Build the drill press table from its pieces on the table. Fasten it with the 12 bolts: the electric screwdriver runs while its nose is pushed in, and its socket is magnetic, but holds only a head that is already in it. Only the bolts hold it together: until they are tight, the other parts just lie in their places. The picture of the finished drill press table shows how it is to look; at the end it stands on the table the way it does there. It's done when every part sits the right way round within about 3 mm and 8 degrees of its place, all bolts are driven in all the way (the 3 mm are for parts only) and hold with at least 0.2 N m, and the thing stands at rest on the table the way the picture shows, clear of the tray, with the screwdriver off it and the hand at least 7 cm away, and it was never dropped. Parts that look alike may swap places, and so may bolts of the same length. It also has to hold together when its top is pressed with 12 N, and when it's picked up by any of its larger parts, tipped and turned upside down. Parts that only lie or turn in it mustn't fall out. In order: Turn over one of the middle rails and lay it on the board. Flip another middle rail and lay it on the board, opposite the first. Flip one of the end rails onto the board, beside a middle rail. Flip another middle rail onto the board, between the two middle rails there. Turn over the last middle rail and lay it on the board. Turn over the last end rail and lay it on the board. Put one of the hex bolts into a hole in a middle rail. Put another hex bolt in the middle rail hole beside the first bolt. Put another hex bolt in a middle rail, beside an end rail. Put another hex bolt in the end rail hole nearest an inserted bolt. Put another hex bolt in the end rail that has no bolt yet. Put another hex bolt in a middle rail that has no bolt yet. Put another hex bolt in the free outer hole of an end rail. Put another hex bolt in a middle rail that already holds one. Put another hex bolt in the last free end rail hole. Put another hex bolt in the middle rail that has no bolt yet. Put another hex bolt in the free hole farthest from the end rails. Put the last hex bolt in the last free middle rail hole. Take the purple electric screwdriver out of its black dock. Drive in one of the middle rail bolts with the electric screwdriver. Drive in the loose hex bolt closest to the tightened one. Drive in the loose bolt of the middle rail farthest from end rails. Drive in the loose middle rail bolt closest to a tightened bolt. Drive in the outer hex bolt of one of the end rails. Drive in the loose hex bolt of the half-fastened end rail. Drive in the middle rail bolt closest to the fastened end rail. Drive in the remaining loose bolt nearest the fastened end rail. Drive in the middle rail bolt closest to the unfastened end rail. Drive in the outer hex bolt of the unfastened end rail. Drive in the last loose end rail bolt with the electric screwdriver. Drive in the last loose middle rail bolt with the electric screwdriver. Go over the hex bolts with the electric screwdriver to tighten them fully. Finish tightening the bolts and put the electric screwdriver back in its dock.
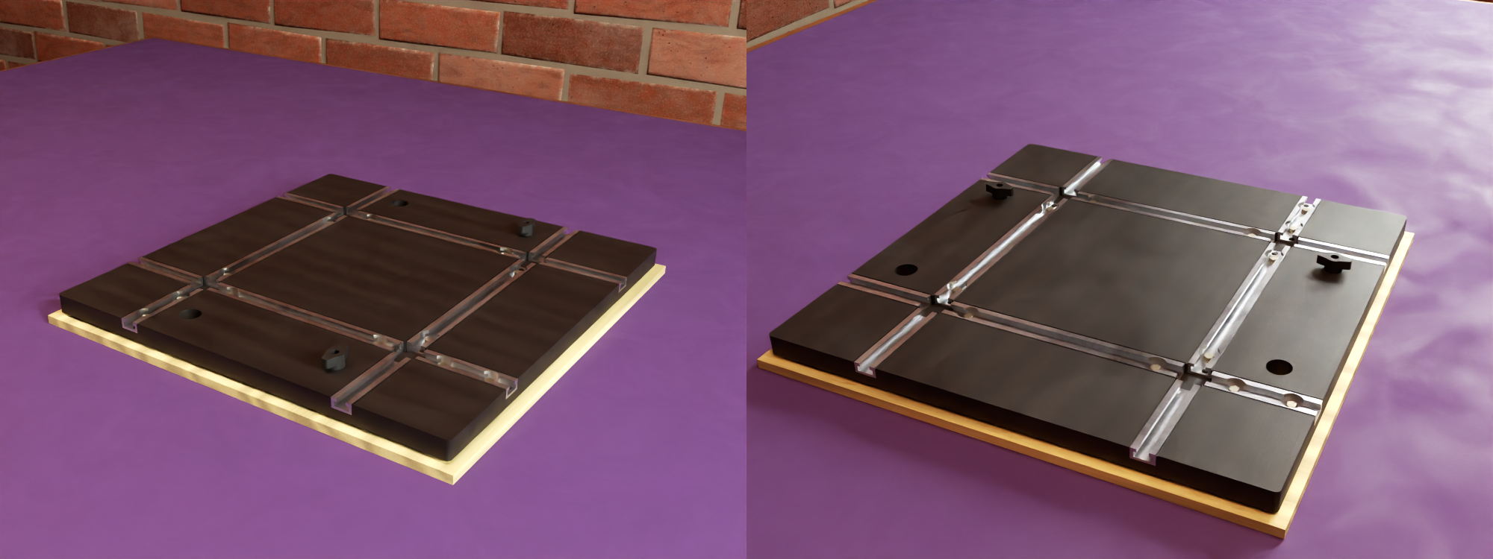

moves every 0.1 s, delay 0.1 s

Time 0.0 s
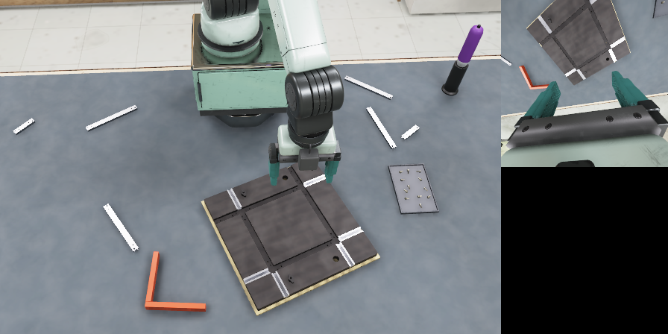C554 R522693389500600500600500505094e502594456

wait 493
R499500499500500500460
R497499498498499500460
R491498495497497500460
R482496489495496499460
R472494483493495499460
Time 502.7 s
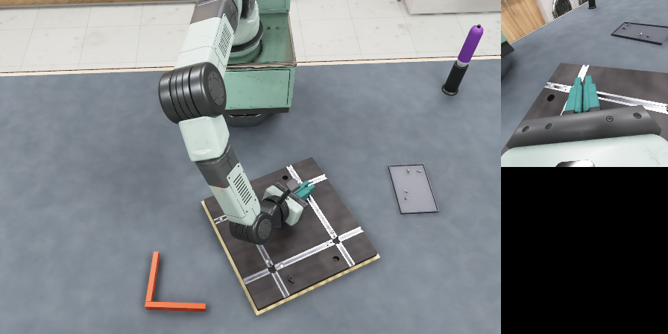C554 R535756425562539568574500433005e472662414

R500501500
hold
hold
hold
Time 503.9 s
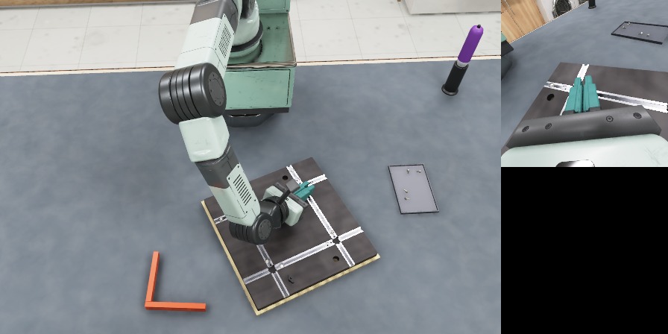C554 R535757425562539568574500433009e472662414

hold
hold
hold
hold
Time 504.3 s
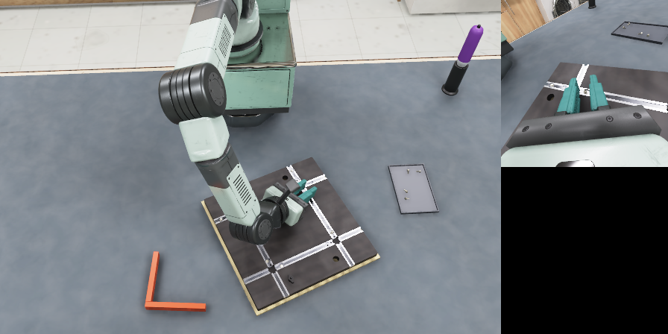C554 R535757425562539568574500433021e472662414

hold
hold
hold
hold
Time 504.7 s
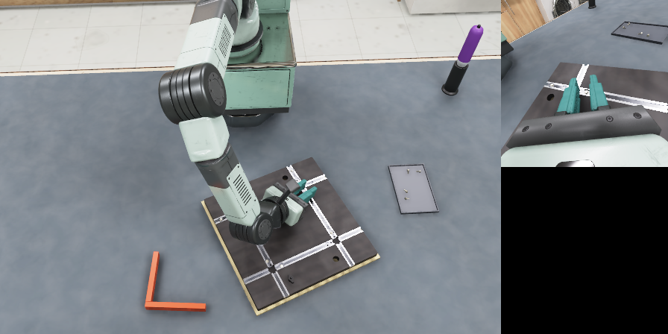C554 R535757425562539568574500433021e472662414

hold
hold
hold
hold
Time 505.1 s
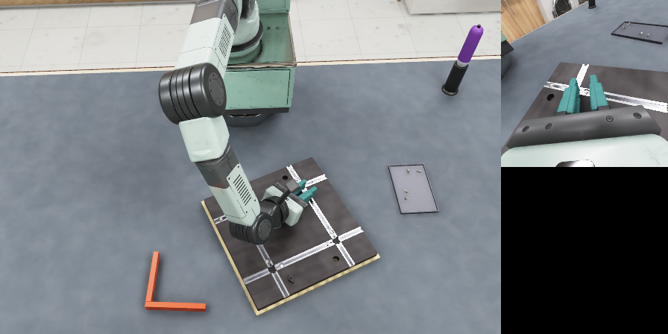C554 R535757425562539568574500433021e472662414

hold
hold
hold
hold
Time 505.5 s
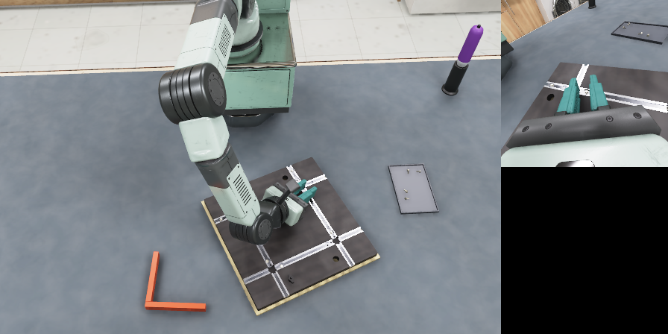C554 R535757425562539568574500433021e472662414

hold
hold
hold
hold
hold
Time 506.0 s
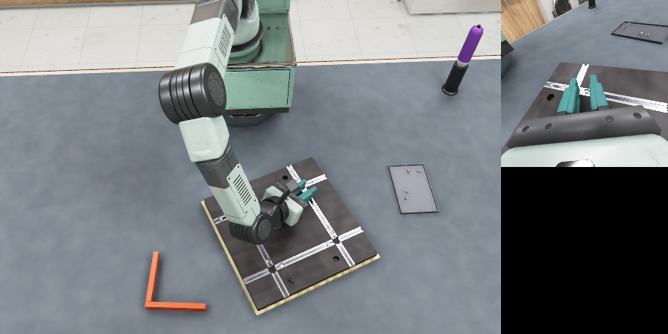C554 R535757425562539568574500433021e472662414

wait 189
R501499499500500500503
R501495500
R504491501498498501500
R510490503495496503500
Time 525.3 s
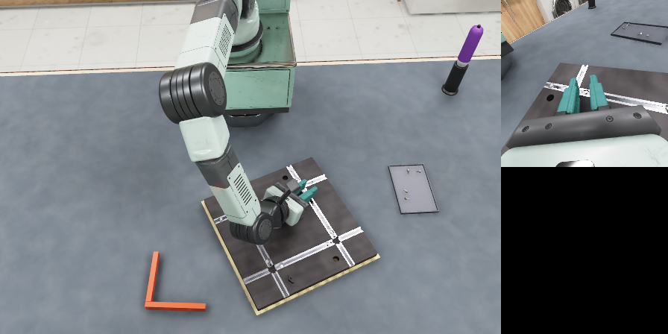C554 R535755425562539568574500433024e473660414

R518492506493493505495
R527494508492491507500
R534496510491490508500
R540497512489489507500
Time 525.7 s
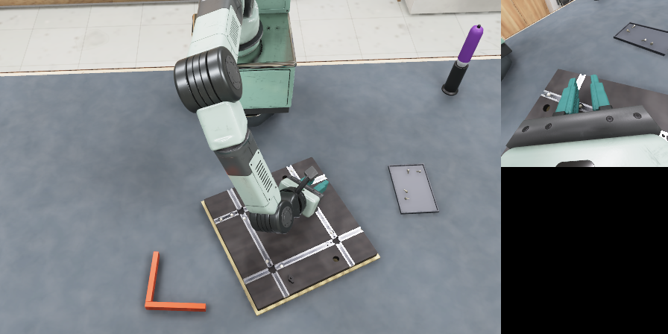C554 R545752428550552570581500442019e487650415

R543498513489489506500
R543500514490490506500
R543501515489490506500
R542501515489491505500
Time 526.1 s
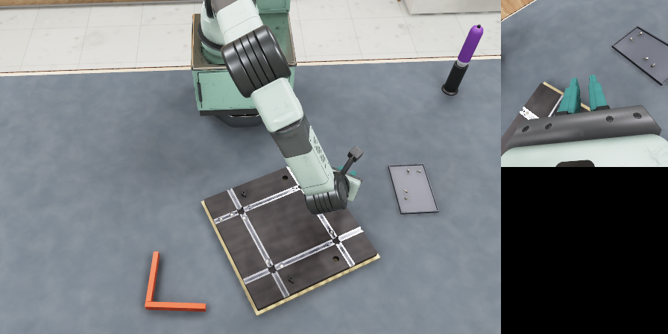C554 R564752434532567567590500456019e509644420

R543500514489491504500
R544501513489490504500
R543501512488490504500
R543502513488490503500
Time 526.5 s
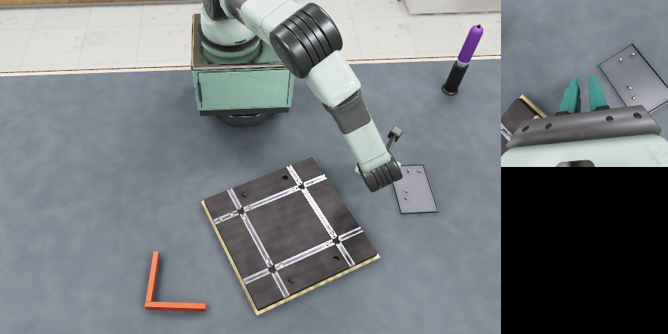C554 R583752440518579558595500470019e530640430

R541503513488490503500
R534506511488490502500
R525508509489491501500
R518511507490492501500
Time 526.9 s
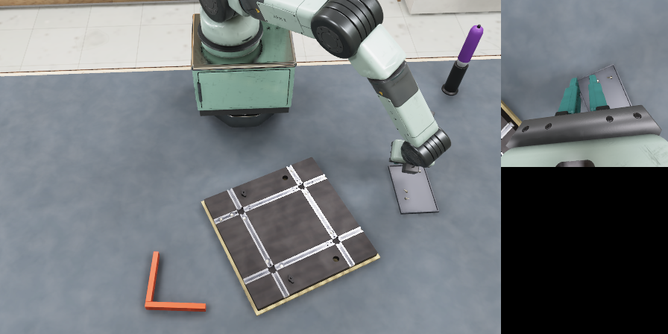C554 R599754445507589545599500485019e546641442

R511512503493495501500
R503511501497498500500
R500508499499499500500
R500504500
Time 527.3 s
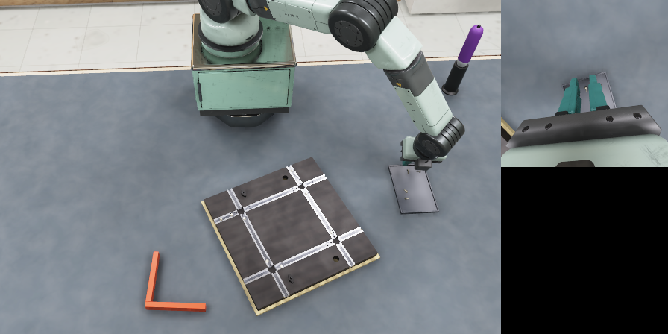C554 R603759446503593538600500492019e551644445

hold
hold
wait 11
R500501500500500500490
R500503500500501500500
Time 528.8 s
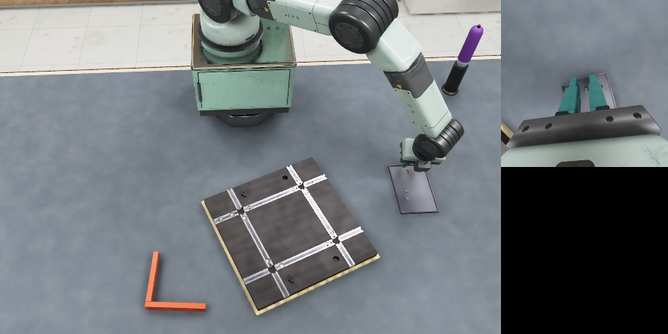C554 R603759446503593538600500492019e551644445

R500504500
R500505501
R500505501
R500505501
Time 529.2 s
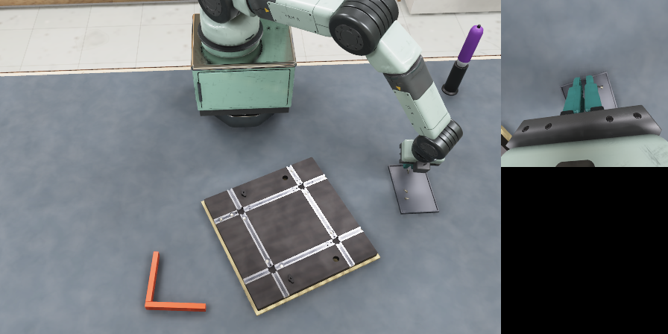C554 R603761446503593538600500491009e551646445

R500504500
R499503500
hold
R500501500
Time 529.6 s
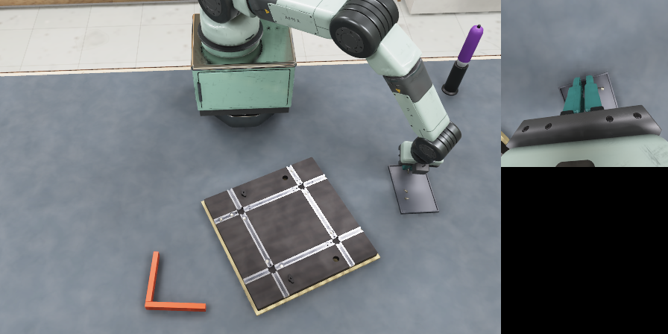C554 R603763446503593538600500491009e551646445

hold
hold
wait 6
R500500500500500500503
R500500500500500500503
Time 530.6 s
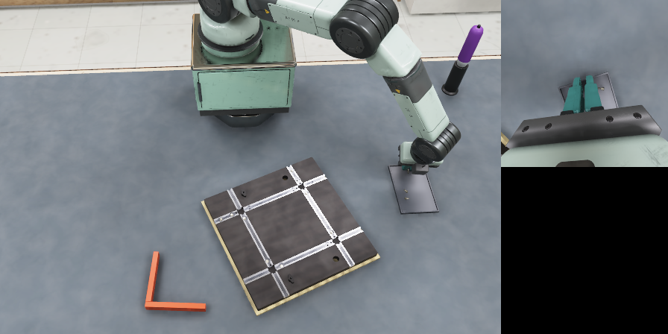C554 R603763446503593538600500491009e551647445

R500500500500500500503
R500500500500500500495
hold
hold
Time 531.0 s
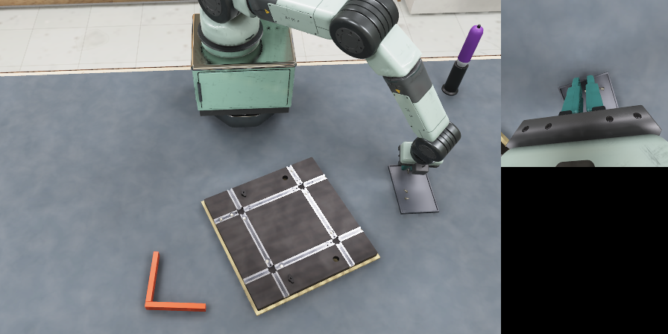C554 R603763446503593538600500491006e551647445

R500500500500500500497
hold
hold
R500500500500500500508
hold
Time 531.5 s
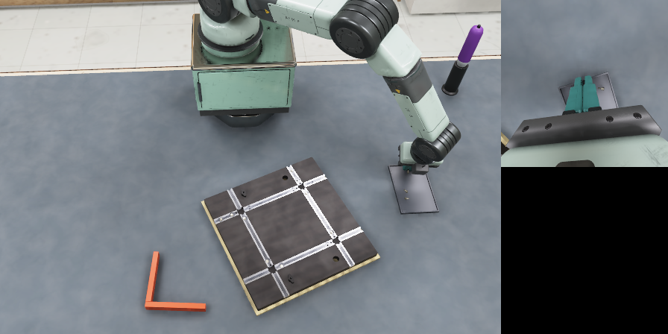C554 R603763446503593538600500491005e551647445

hold
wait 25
R500498500
R500494500
R499491500501498500500
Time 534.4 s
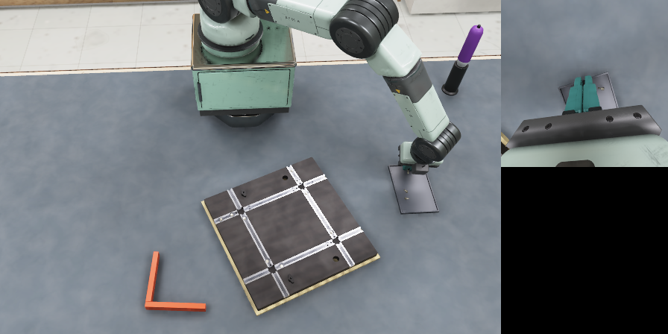C554 R603762446503593537600500491005e551646445

R496489500503494500500
R492488500505490500500
R487489499507487500500
R483491498508485500500
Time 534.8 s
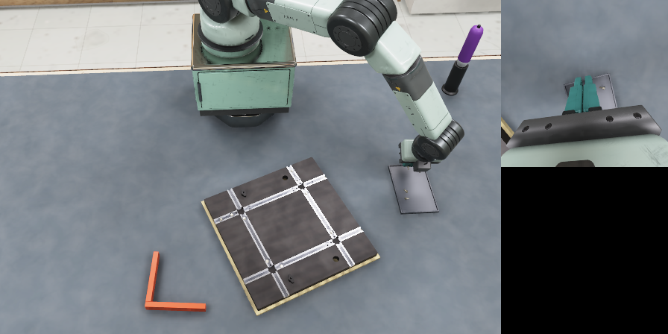C554 R600757447499591542600500502005e549645442

R481493498508484501500
R478494497508484502500
R478494497508484502500
R477495497508484503500
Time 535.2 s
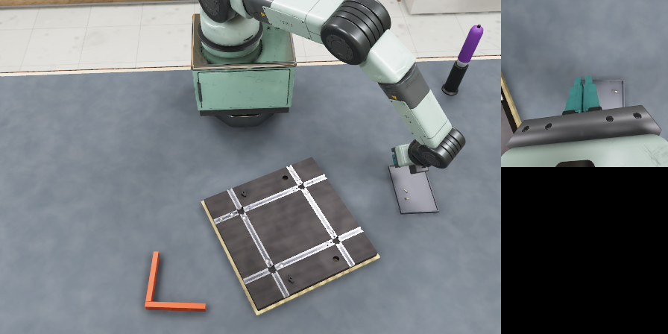C554 R591754445486585551597500526005e546648439

R476495496507483503500
R475496495507484504500
R474497495507484504500
R473497495507484504500e498508495
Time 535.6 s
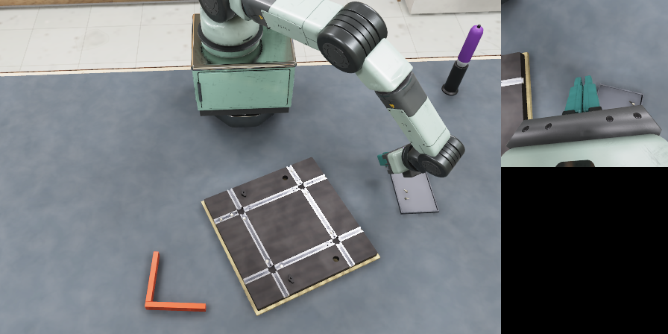C554 R581752443469578555587500549005e545651437

R473497495506484505500
R473497495506484506500
R473497495506484506500
R474497494505484506500
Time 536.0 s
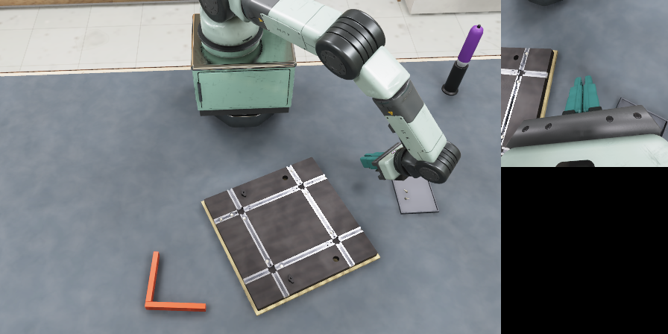C554 R568751441450569553573500569005e545653436

R473496495505484506500
R473496495505484506500
R473497495504484507500
R474499495504484507500
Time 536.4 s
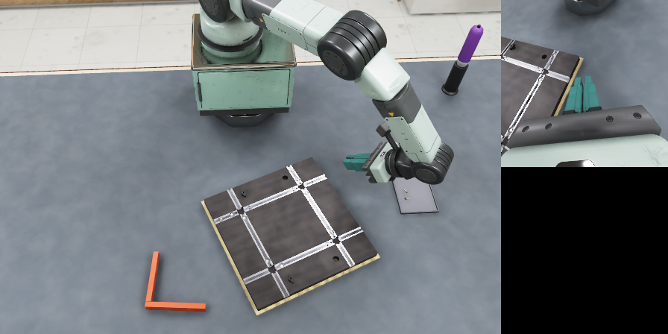C554 R557749439433560543554500584005e547654438

R474500496504484507500
R475499496503484508500
R476499495502484508500
R478500495502484507500
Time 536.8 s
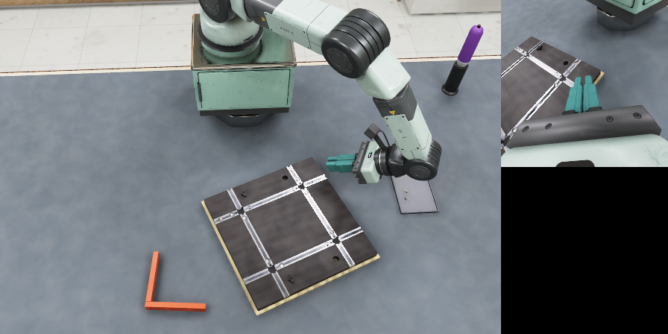C554 R545749437418550528532500595005e549654440

R479500496502484508500
R480500496501484508500
R481501496501483508500
R482501496500484508500
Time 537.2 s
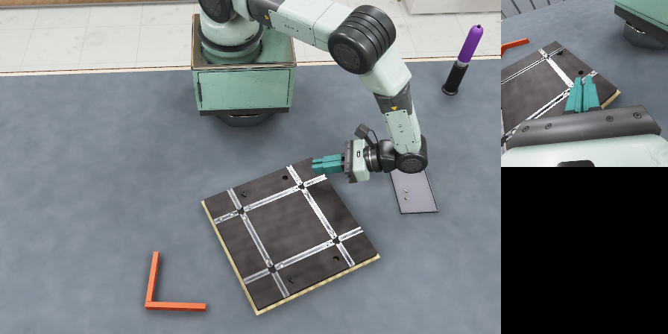C554 R536749435408539507507500600005e553655444

R483502497499484508500e508505508
R485503497499484508500
R488504498499486507500
R491505498499487506500
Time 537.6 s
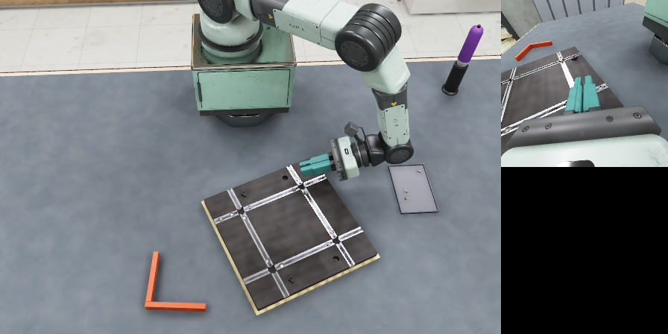C554 R529750433405527484484500599005e557658448

R494506498499489505500
R497507499499492504500
R499508500
R500508501
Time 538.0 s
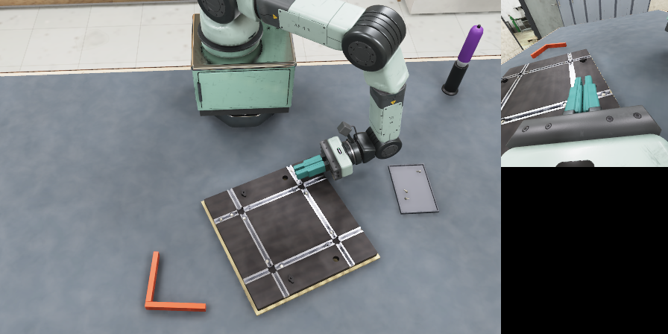C554 R526753433407521470470500595005e560662451

hold
hold
R500500500
hold
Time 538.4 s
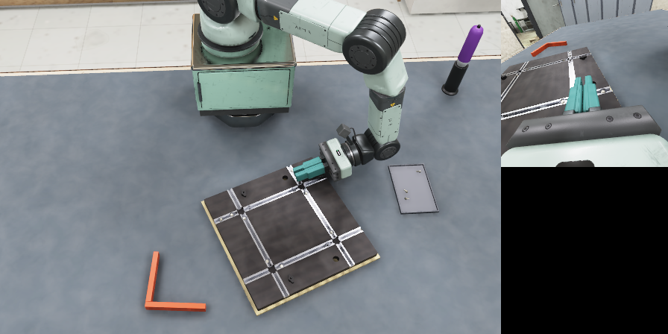C554 R527754433407521471470500595005e560663451

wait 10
R500501500
R501502500
R501502500
R500502500
R499502500
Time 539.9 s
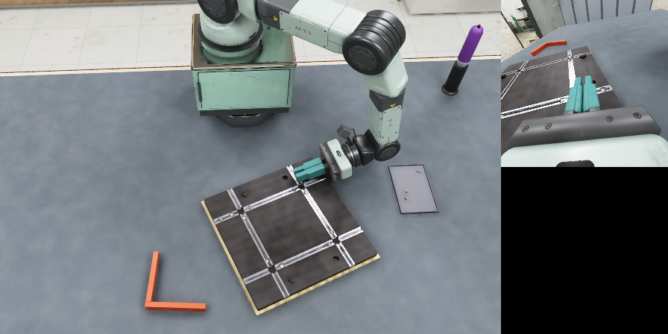C554 R527755433407521471470500595005e561664451

R500502500
R500502500
R500502500
hold
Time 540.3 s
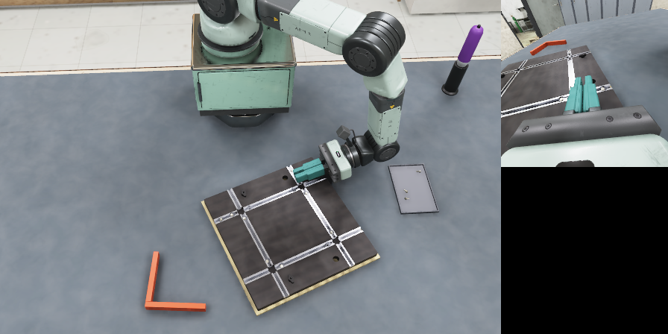C554 R527756433407521471470500595005e561665451

R501501500
hold
hold
R500500500
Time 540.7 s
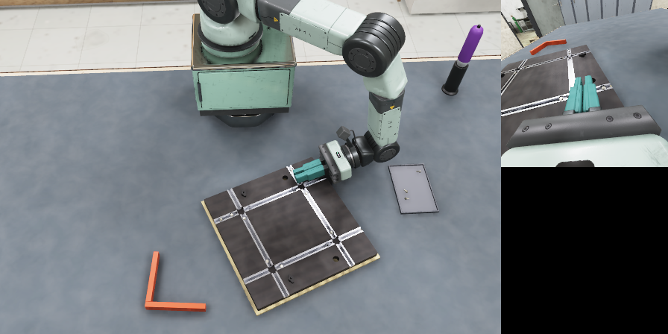C554 R527757433407521471470500595005e561665451

hold
hold
hold
hold
